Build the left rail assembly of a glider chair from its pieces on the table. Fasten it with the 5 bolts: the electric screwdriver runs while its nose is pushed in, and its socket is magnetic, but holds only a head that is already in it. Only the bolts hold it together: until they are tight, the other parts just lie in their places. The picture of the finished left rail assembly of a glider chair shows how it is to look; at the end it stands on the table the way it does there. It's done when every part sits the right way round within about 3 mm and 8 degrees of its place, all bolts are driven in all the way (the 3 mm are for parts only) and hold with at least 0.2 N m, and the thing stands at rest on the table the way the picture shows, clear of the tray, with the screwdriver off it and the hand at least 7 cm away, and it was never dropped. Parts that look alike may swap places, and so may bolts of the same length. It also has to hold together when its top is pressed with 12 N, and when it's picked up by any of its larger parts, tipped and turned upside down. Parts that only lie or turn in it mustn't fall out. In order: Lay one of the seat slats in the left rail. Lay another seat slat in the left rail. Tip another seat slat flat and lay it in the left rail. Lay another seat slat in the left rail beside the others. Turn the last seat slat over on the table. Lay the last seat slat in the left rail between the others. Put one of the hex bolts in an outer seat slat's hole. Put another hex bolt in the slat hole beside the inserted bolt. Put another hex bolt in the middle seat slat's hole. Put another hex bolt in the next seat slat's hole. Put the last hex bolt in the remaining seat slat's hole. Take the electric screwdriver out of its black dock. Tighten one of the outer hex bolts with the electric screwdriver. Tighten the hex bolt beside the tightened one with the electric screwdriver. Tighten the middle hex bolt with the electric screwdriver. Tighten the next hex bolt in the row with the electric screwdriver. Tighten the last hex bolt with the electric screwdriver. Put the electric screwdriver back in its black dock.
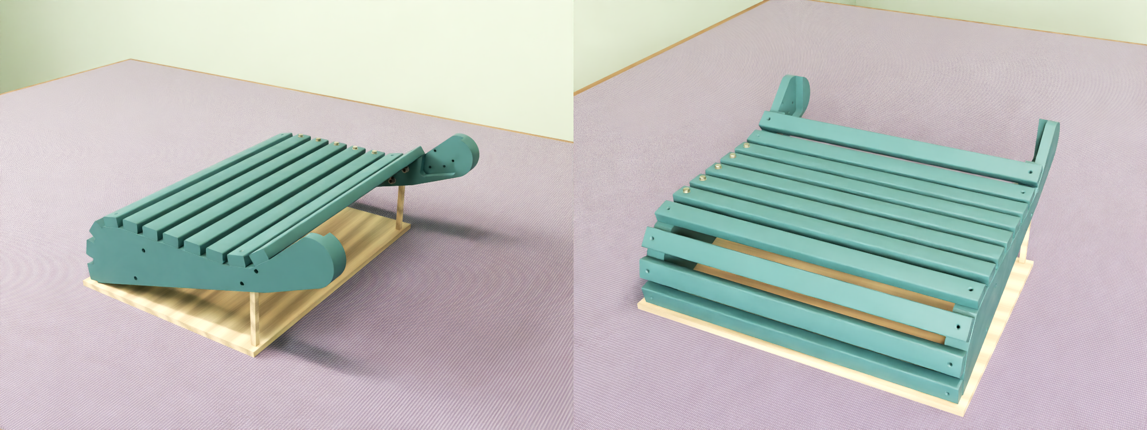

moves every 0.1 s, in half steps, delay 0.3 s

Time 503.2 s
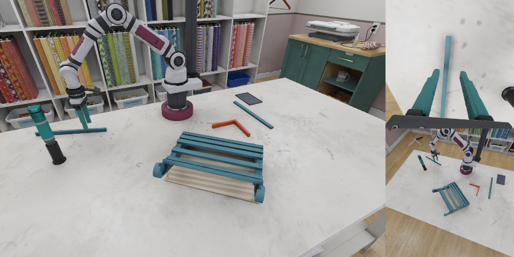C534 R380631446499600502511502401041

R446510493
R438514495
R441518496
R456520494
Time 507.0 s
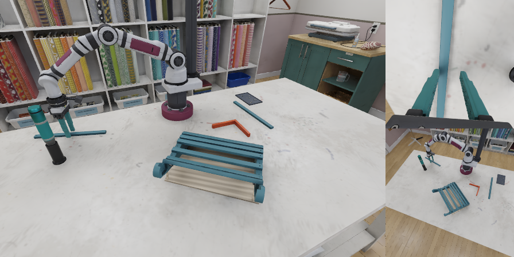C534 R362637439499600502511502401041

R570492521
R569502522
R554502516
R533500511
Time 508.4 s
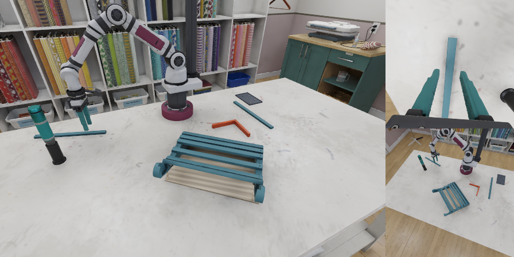C534 R381632445499600502511502401041

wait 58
R500500500500500500492
R500508500
R501518502
R501524502
R499530503
R500528500
R500520500
R500512500
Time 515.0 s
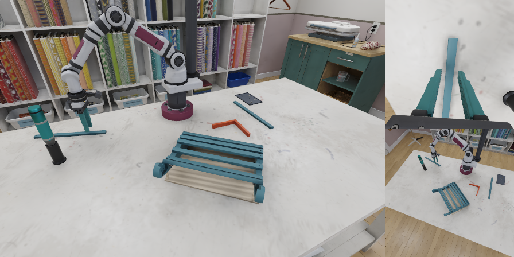C534 R381635445500600502511502401033

hold
hold
R500500500500500500468
hold
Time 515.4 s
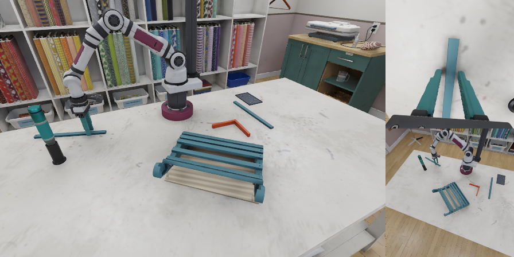C534 R381640445500600503511503401033

hold
hold
hold
hold
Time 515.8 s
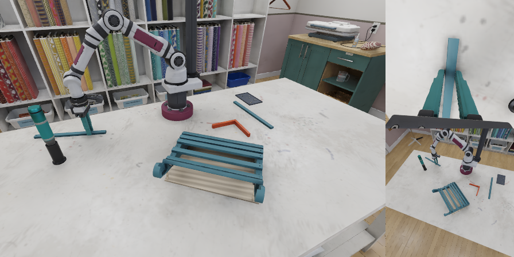C534 R381640445500600502511502401019

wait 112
R500498500
R500488500
R502472499501498502500
R503444496
R503420494500496500500
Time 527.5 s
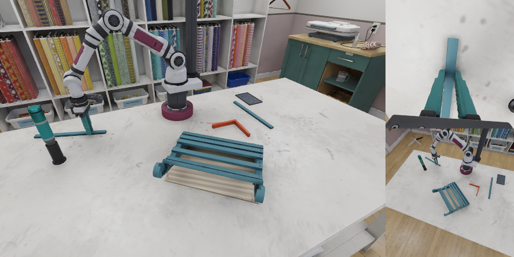C534 R381640445500600503511503401019

R504404491499494498500
R505398488500492500500
R506394485502492499500
R506394485502492499500
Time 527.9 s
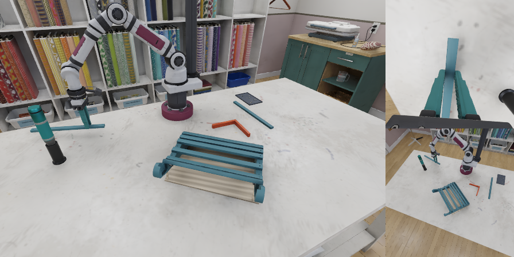C534 R382629445499600503513503401019

R504392486499490498500
R506392485499490498500
R509394479502486499500
R514398472502482499500
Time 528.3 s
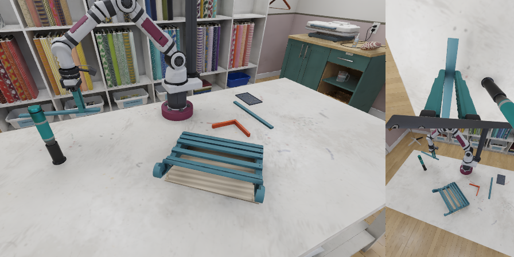C534 R383606442498600503518503402019

R518404463500476500500
R524408453500470500500
R533414443500464500500
R541422437500458500500
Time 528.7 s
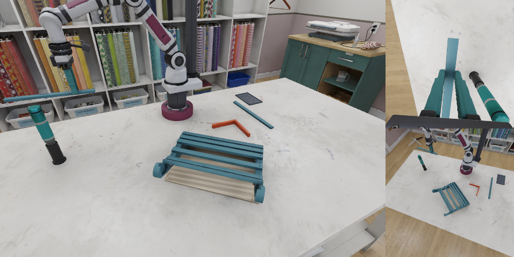C534 R385584438499600503529503404019

R550432429502452499500
R559442425501448497500
R565454422499446498500
R567462423499444498500
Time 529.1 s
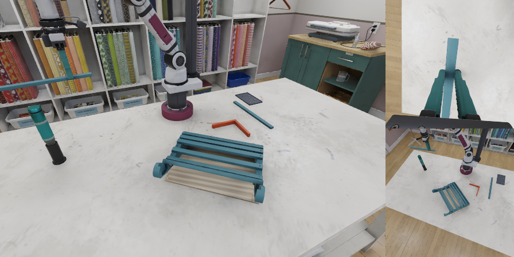C534 R392565426497600503553504415019

R574470426500444500500
R578476430500444500500
R581484436499442498500
R584490441499442498500
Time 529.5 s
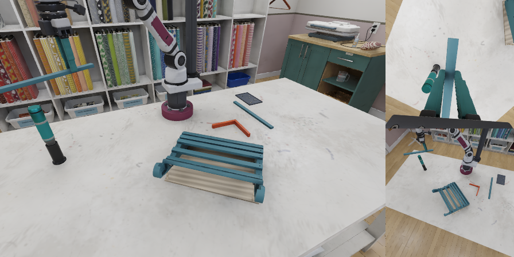C534 R406554410497600503581504442019

R589496445499442498500
R591500450501444497500
R595508453501444497500
R597518457500444500500
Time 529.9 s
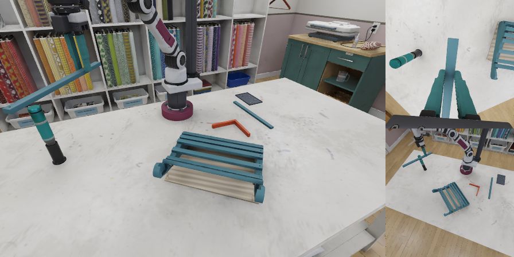C534 R423551397496600502598504481019

R598530463500444500500
R596538468499446498500
R590546474499448498500
R586554478499452498500
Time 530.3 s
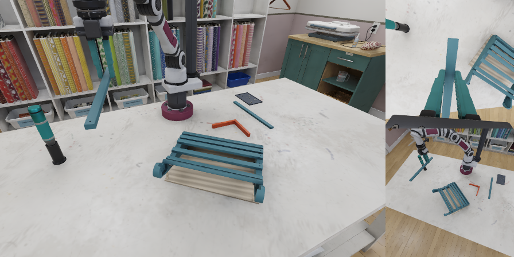C534 R444553387495600501597504523019

R583566485499456498500
R580576488499458498500
R574580494499462498500
R569584497501466497500
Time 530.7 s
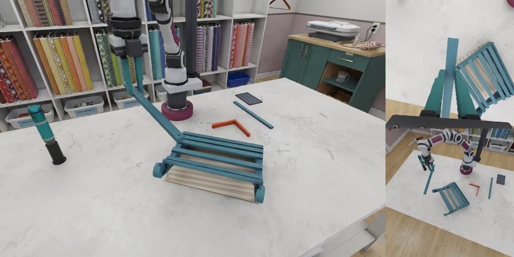C534 R463562382495600500581504558019

R564586497501468497500
R562588496499466498500
R563588498499466498500
R562588501499470498500
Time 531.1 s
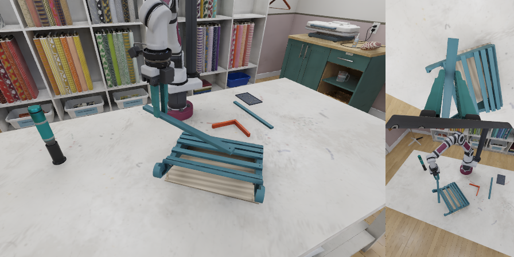C534 R479579380495600500561503579019

R554586503499474498500
R540578503499478498500
R522556502499488498500
R507536501499496498500
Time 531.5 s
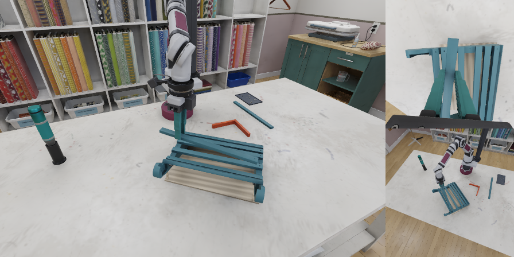C534 R492598380495600500540502592019

R503518501
hold
hold
hold
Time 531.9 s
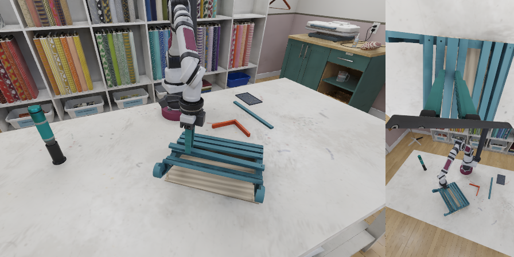C534 R498611381496600499530502595019

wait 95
R500502500
R497508499
R497516499499500498500
R498518501
R500514500
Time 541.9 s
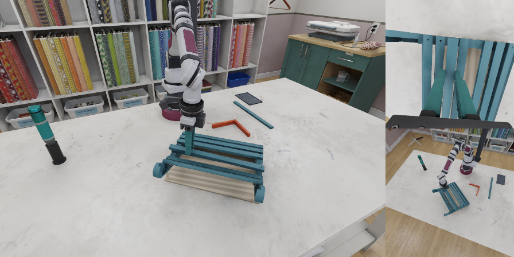C534 R498612381496600499530502595019

R500512500
R500510500
hold
hold
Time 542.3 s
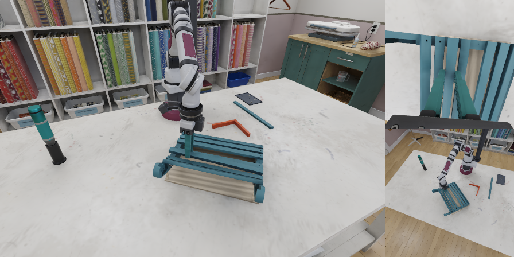C534 R497615381497600499530502595019

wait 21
R500502500
hold
R500502500
R500502500
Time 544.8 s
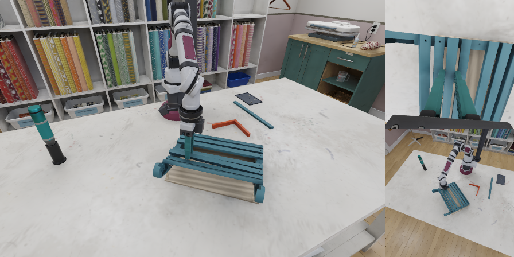C534 R497617381497600498530503595019

hold
R498502501501500502515
R498500501501500502506
R500500500
hold
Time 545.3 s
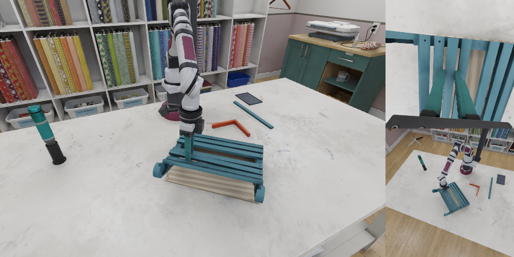C534 R497617381497600498530502595019

hold
hold
hold
hold
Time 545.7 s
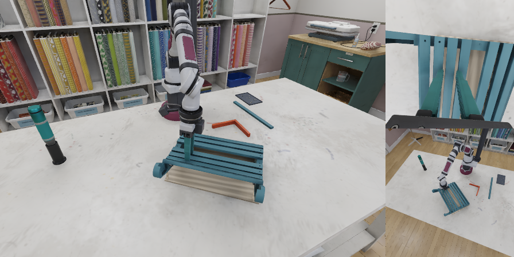C534 R497617381497600499530502595025

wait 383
R502488499
R506476499500500500516
R531472503499506498500
R562472510499512498500
R586478515500516500500
R597486523500518500500
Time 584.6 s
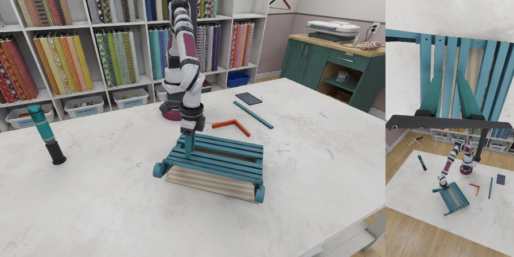C534 R499614381497600499531502595034

R601492527499518498500
R604494532499518498500
R602496538499520498500
R598498542498520496500
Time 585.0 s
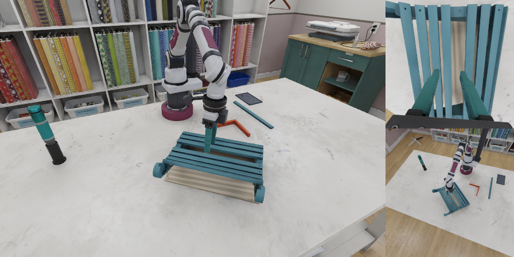C534 R517610385496600498542503591041

R594502547500520496500
R590504553501518497500
R589506559501518497500
R586508562501520497500
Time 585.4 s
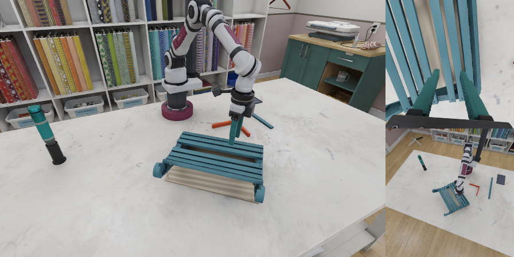C534 R539609393496600497555505583041

R585510568501520497500
R584512571501518497500
R580512573501518497500
R576514577501520497500
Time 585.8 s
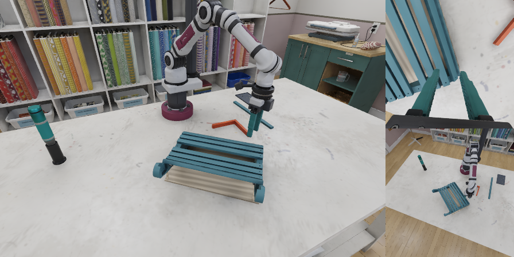C534 R557610406496600497566505575041

R570518583501520497500
R566520585501518497500
R563522587501518497500
R559524588501518497500
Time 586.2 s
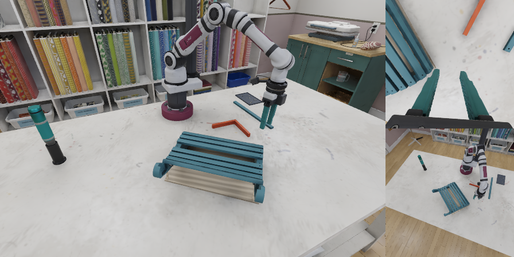C534 R574613422496600497576505564041

R554524591501518497500
R550524589503518496500
R538522579503516496500
R528518564501512497500
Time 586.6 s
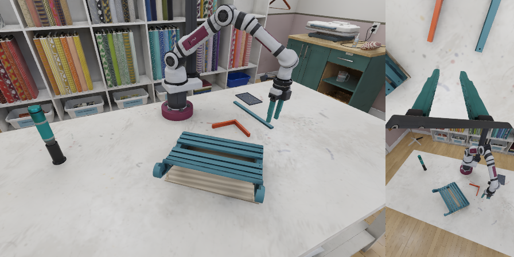C534 R587618440497600497584505554041

R519512547502508499500
R512506530502506499500
R506504515
R501502506
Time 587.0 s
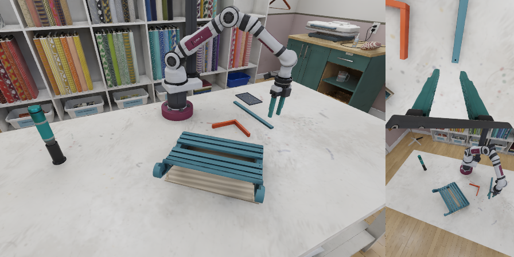C534 R595622456497600497590504544041

hold
hold
hold
hold
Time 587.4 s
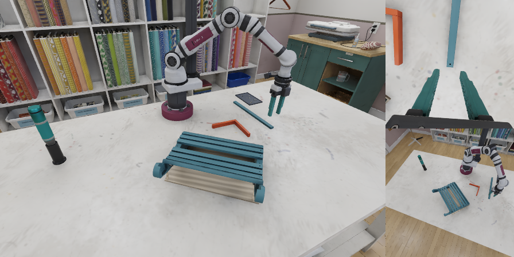C534 R596623459498600498590503543041

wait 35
R500506500500500500488
R500518500
R500536500
R501554502
R501562502
R501558502
